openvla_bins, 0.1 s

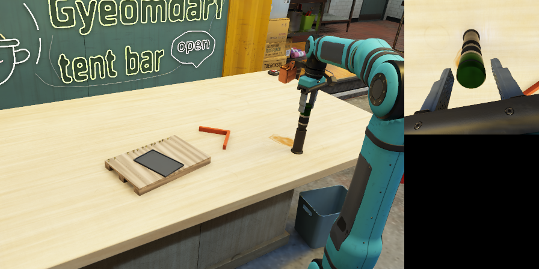R 387 -103 1377, -7 88 48, -73 28 -63, 54. Base. Camera 725, 7 -88 -47

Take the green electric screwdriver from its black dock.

127 135 132 128 128 128 125 128 128 128
